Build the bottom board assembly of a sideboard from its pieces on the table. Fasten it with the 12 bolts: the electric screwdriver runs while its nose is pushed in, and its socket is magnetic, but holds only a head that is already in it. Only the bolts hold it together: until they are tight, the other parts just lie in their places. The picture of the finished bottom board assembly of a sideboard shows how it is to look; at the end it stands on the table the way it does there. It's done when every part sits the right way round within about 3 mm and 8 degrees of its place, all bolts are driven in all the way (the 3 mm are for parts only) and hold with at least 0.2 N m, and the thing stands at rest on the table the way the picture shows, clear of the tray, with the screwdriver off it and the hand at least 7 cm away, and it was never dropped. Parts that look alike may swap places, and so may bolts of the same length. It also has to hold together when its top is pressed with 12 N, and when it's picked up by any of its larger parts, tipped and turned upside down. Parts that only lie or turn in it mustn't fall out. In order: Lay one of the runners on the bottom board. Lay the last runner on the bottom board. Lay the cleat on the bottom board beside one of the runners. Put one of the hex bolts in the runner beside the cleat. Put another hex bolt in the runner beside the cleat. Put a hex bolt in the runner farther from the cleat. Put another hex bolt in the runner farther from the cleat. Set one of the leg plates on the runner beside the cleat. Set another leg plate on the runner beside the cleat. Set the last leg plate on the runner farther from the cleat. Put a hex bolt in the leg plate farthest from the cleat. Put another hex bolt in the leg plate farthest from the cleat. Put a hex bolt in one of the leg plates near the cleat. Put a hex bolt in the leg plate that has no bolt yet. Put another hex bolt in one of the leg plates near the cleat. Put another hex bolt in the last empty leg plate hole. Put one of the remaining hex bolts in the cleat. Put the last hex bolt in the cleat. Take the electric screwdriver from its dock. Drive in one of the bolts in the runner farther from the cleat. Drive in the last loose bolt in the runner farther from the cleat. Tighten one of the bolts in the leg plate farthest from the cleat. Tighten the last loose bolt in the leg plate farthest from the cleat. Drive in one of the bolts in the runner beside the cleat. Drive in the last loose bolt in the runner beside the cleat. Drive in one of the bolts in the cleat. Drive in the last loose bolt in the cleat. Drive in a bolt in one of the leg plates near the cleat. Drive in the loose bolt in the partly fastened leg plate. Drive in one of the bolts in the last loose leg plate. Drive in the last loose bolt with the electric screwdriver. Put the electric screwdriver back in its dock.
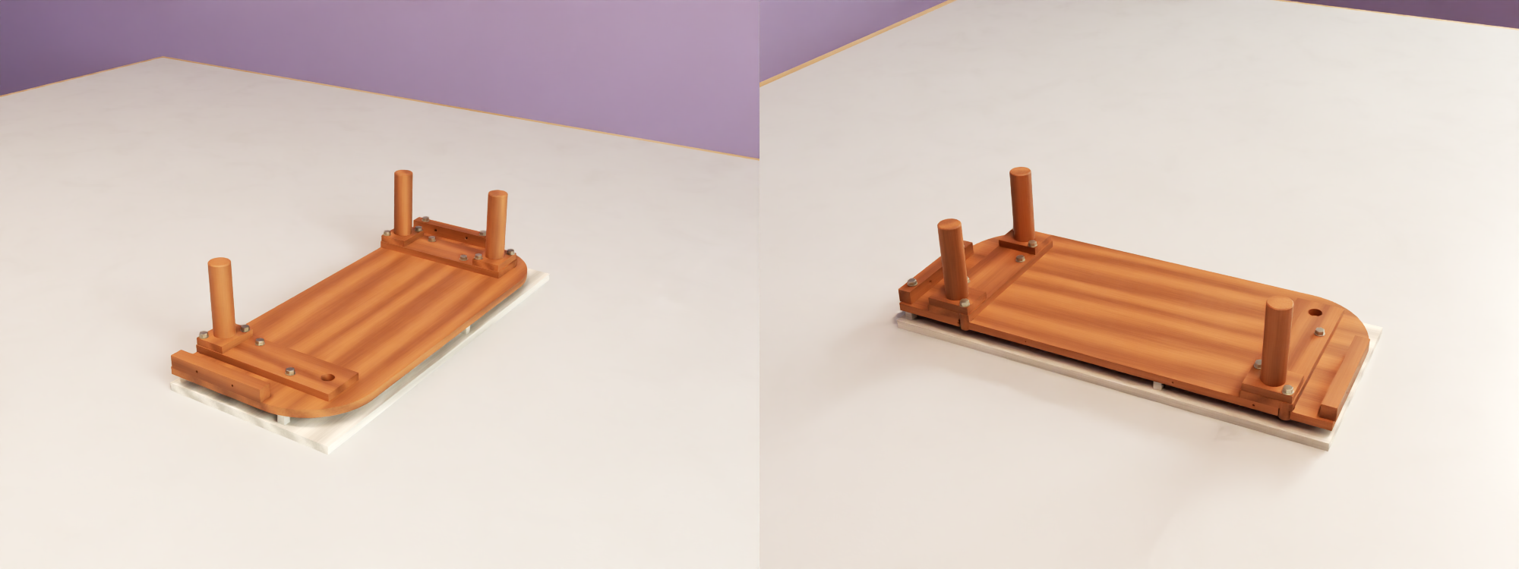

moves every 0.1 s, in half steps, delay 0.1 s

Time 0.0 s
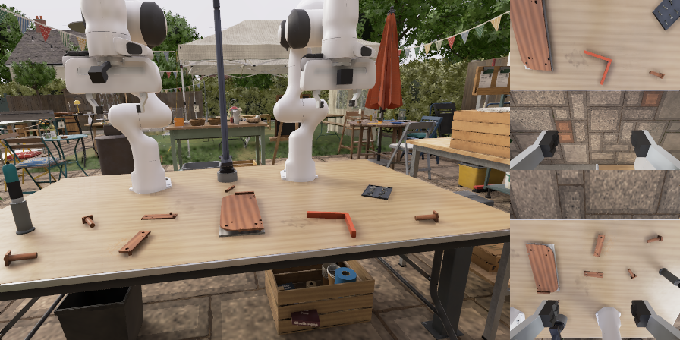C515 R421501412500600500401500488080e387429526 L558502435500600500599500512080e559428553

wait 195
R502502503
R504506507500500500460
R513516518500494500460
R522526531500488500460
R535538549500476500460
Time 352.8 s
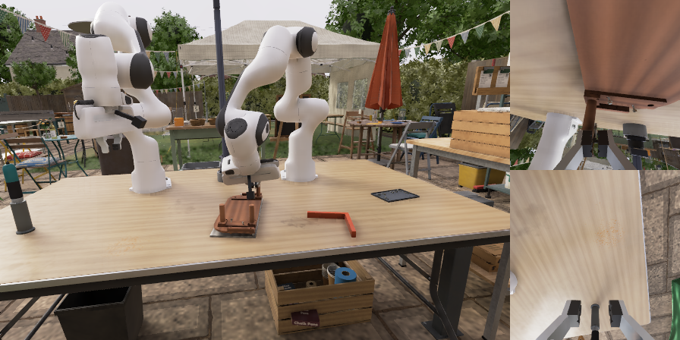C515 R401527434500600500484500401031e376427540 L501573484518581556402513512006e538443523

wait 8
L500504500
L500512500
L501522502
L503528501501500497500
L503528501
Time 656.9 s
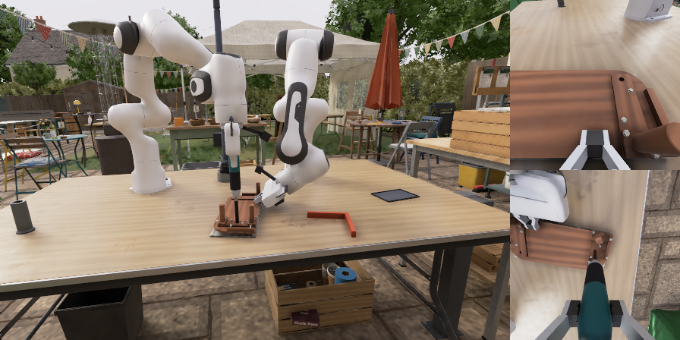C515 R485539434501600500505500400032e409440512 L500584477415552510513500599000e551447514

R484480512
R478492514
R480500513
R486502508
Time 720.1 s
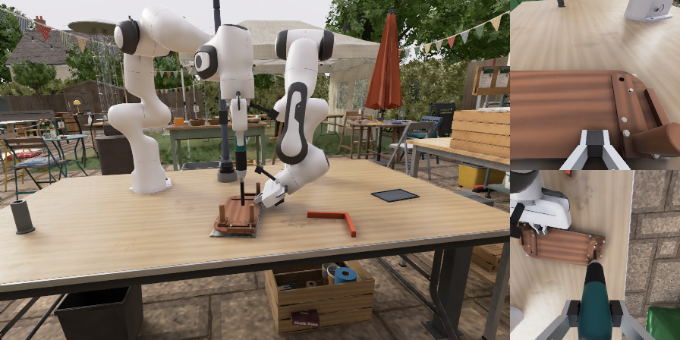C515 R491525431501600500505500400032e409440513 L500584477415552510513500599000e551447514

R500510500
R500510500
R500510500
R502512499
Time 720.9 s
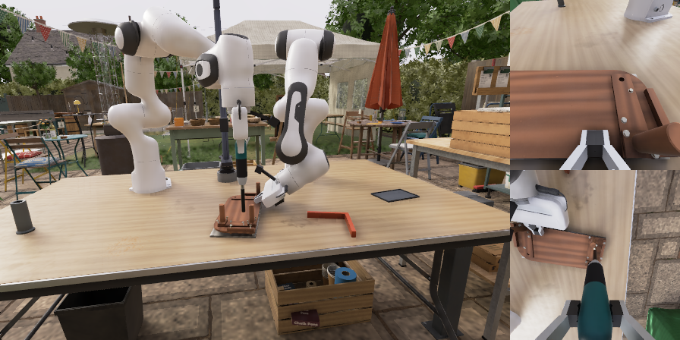C515 R491530431501600500505500400032e410441511 L500584477415552510513500599000e551447514

R498510501
R498512501
R500510500
R500510500
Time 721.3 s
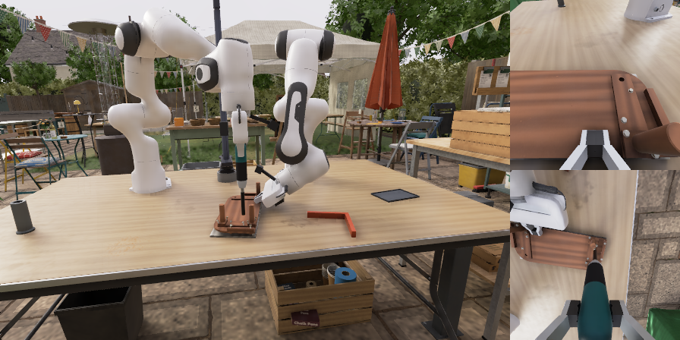C515 R491533431501600500505500400032e410441511 L500584477415552510513500599000e551447514

R498510501
R498510501
R498510501
R497510502
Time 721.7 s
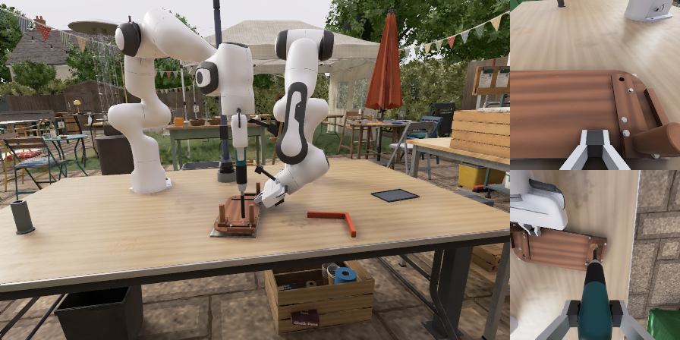C515 R490535431501600500505500400032e410442510 L500584477415552510513500599000e551447514

R497510502
R497506499
R498504501
hold
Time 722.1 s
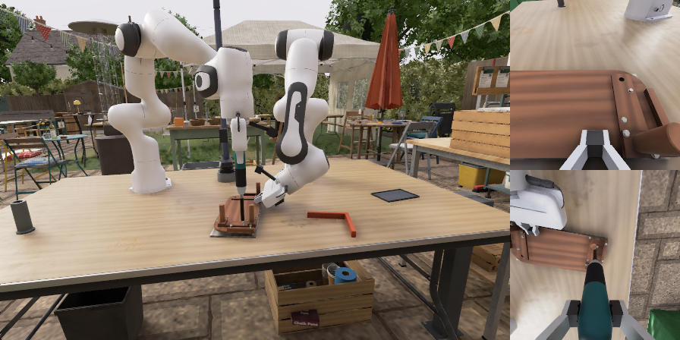C515 R490537431501600500505500400032e410442510 L500584477415552510513500599000e551447514

hold
R499498498
R499500498
R501502497
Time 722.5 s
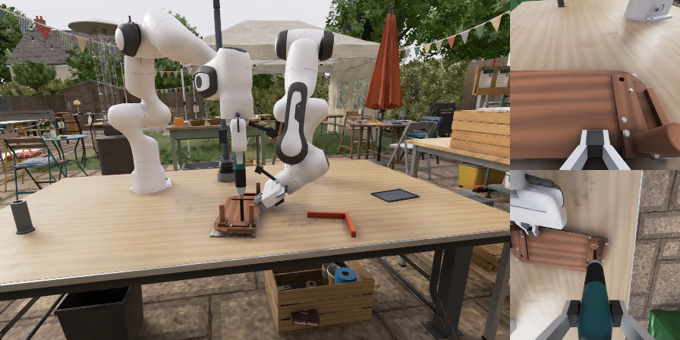C515 R489537432501600500505500400032e410442510 L500584477415552510513500599000e551447514

hold
R503500498
hold
R501500502
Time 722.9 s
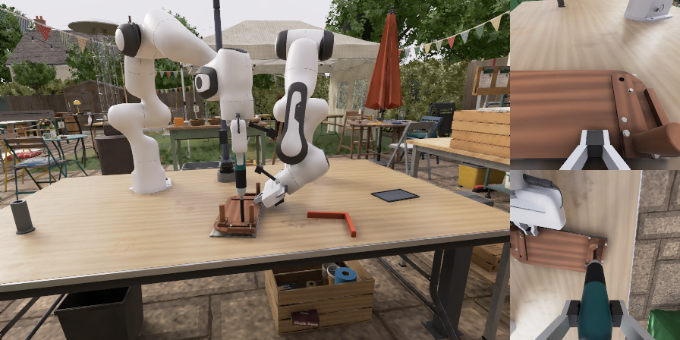C515 R490538431501600500505500400032e411442510 L500584477415552510513500599000e551447514

hold
R498500501
hold
hold
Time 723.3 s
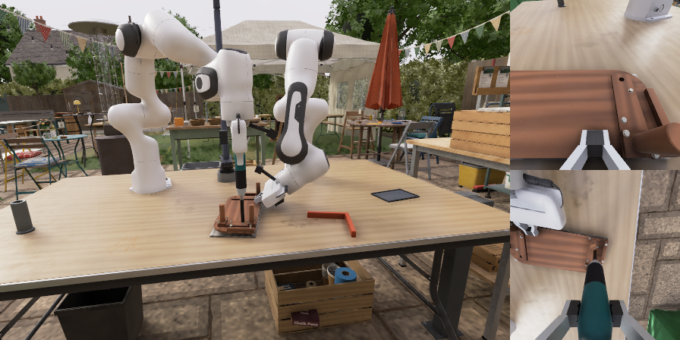C515 R490538431501600500505500400032e411442510 L500584477415552510513500599000e551447514

R502498499
R503498498
R503498498
R503498498
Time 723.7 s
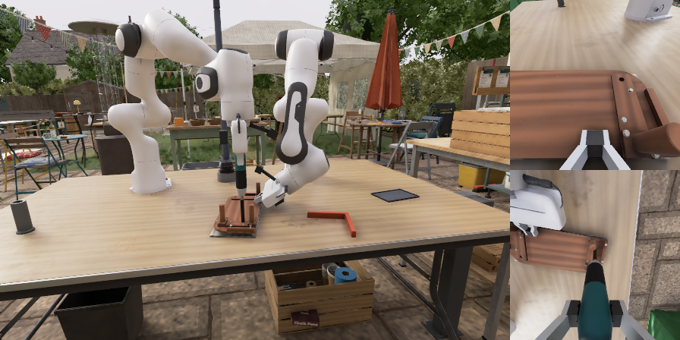C515 R490538431501600500505500400032e411442509 L500584477415552510513500599000e551447514

hold
R502498499
R502498499
hold
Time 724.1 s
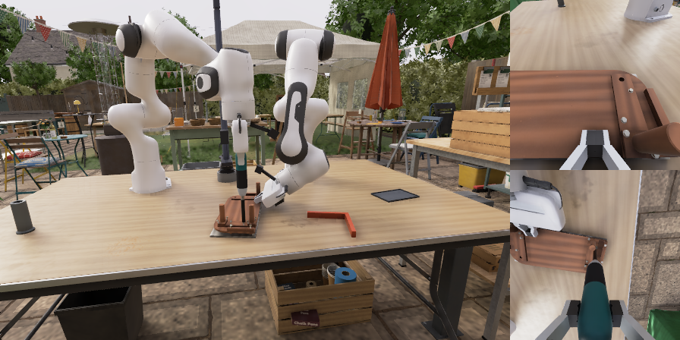C515 R491538431501600500505500400032e411442509 L500584477415552510513500599000e551447514

R500500500
R497502499
hold
hold
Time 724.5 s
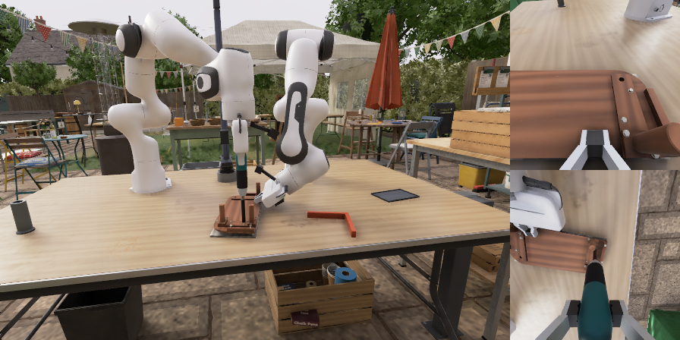C515 R491538431501600500505500400032e411443509 L500584477415552510513500599000e551447514

R500502500
hold
hold
R500502500499500498500
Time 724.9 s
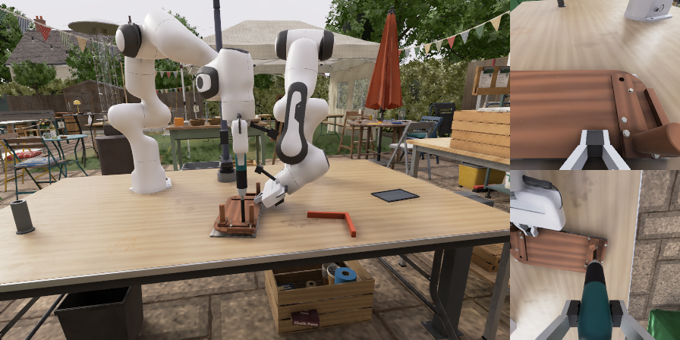C515 R490538431501600501505501400032e411443509 L500584477415552510513500599000e551447514

hold
hold
hold
hold
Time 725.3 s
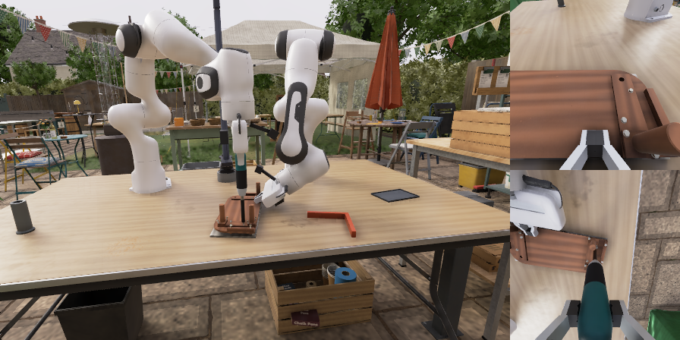C515 R490538431501600501505501400032e411443509 L500584477415552510513500599000e551447514

hold
R500500500
R500498500
hold
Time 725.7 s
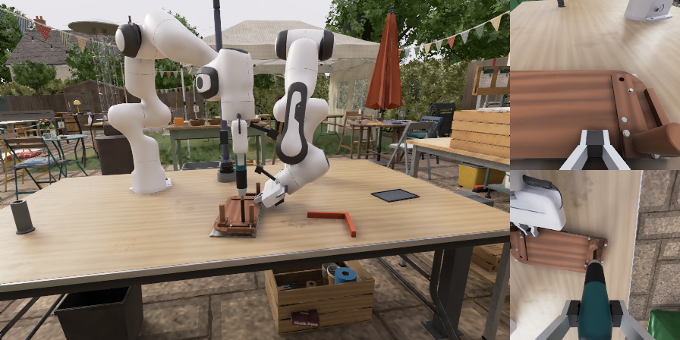C515 R490538431501600500505500400032e411443509 L500584477415552510513500599000e551447514

hold
R502498499
R503498498
hold
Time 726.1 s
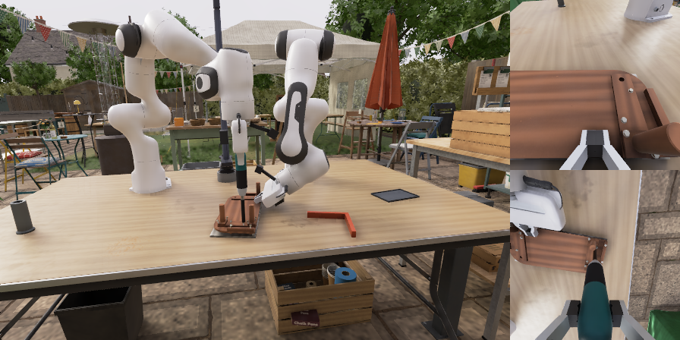C515 R490538431501600500505500400032e411442509 L500584477415552510513500599000e551447514

R500500500
hold
R499502498
hold
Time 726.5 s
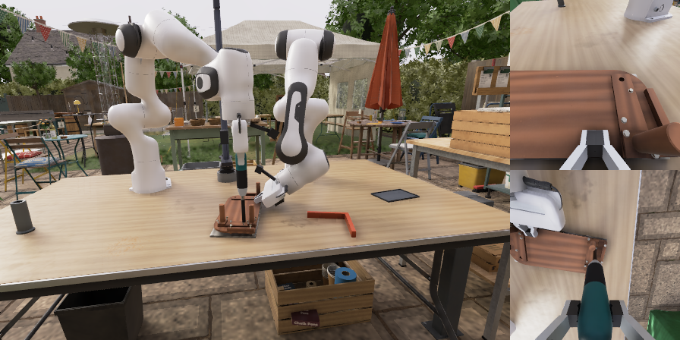C515 R491538431501600500505500400032e411442509 L500584477415552510513500599000e551447514

hold
hold
hold
hold
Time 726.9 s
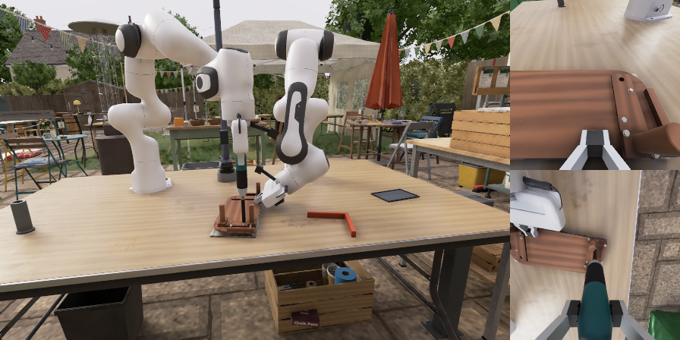C515 R490538431501600500505500400032e411443509 L500584477415552510513500599000e551447514

hold
hold
hold
hold
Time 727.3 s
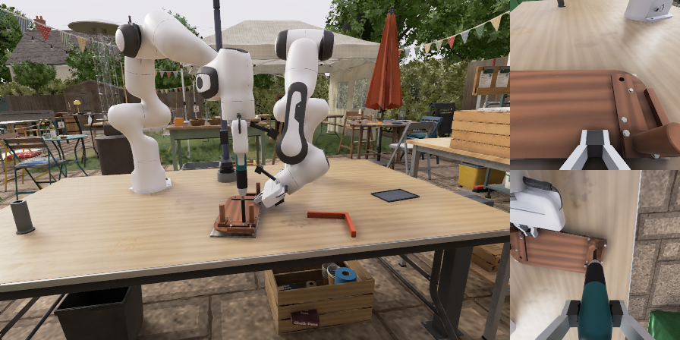C515 R490538431501600500505500400032e411443509 L500584477415552510513500599000e551447514

hold
hold
hold
hold
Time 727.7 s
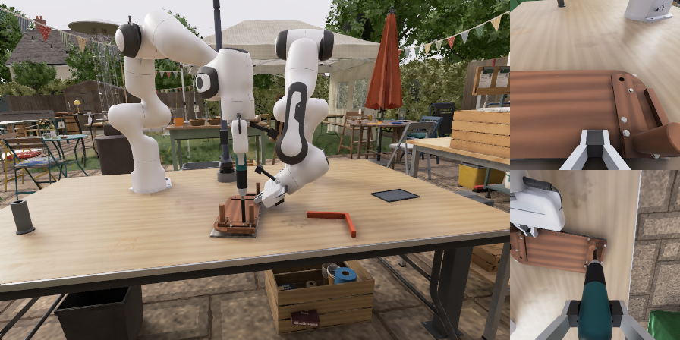C515 R490538431501600500505500400032e411443509 L500584477415552510513500599000e551447514

R500500500
hold
R501496502
R503492501
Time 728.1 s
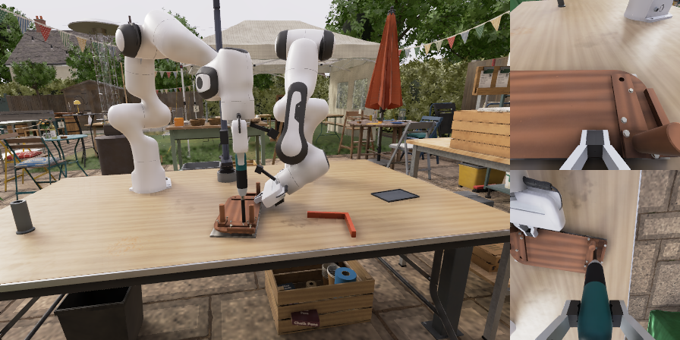C515 R490538431501600500505500400032e411443509 L500584477415552510513500599000e551447514

R502482499
R500468500
R498446501
R500434500
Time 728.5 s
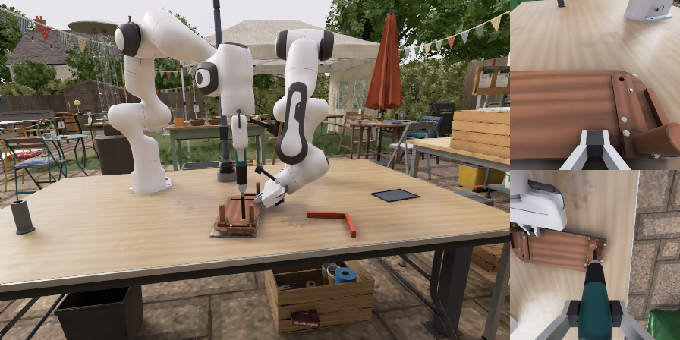C515 R490534431501600500505500400032e410442510 L500584477415552510513500599000e551447514

R499436498
R500454500
R502478499
hold
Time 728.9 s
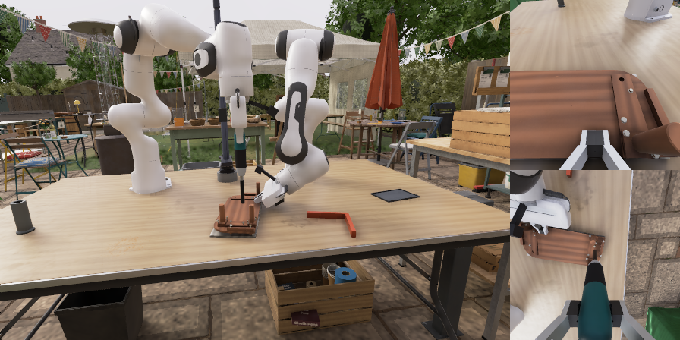C515 R490522431501600500505500400032e408439513 L500584477415552510513500599000e551447514

hold
hold
hold
hold
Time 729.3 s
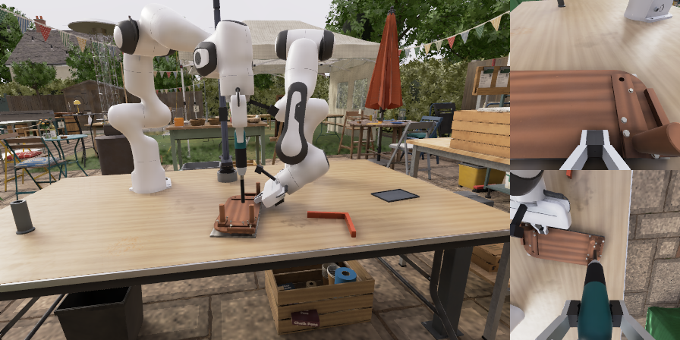C515 R491523431501600500505500400032e408439513 L500584477415552510513500599000e551447514

hold
hold
hold
hold
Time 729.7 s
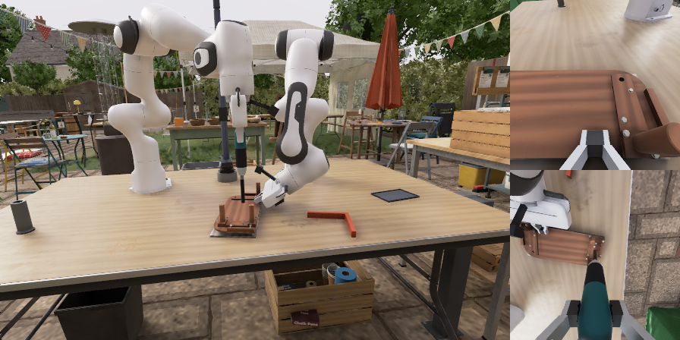C515 R491523431501600500505500400032e408439513 L500584477415552510513500599000e551447514

hold
hold
hold
hold
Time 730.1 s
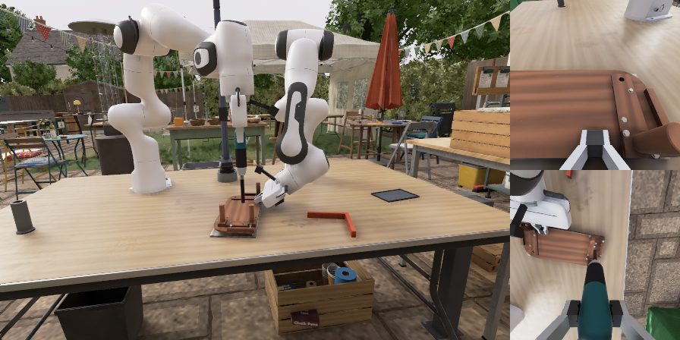C515 R491523431501600500505500400032e408439513 L500584477415552510513500599000e551447514

hold
hold
hold
R500500500
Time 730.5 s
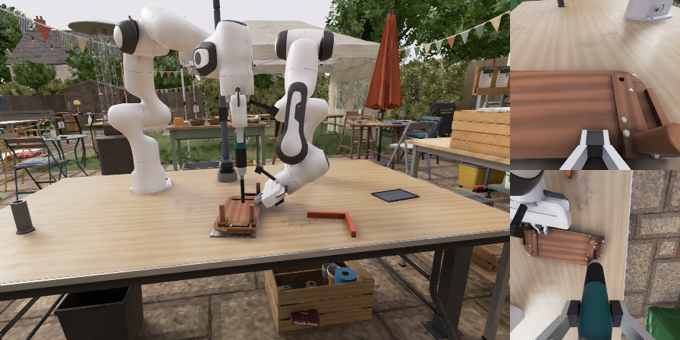C515 R491523431501600500505500400032e408439513 L500584477415552510513500599000e551447514

R500504500500504500500
R500510500500510500500
R500512500500512500500
R500510500500510500500
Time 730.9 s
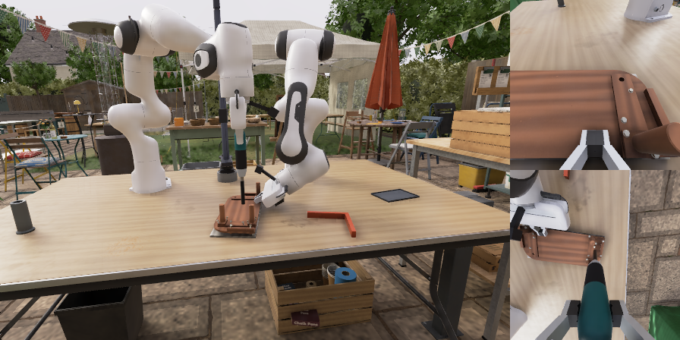C515 R491524431501600500500500400032e408439513 L500584477415552510513500599000e551447514

R498510501500510500500
R498510501500510500500
R500510500500510500500
R500510500500510500500
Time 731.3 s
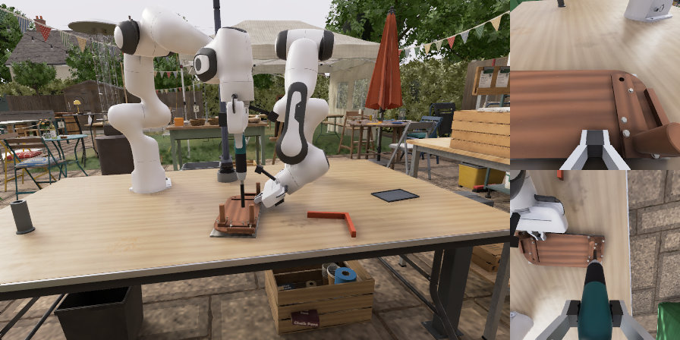C515 R490526431501600500493500400032e409440512 L500584477415552510513500599000e551447514

R500510500500510500500
R500510500500510500500
R500510500500510500500
R500512500500510500500
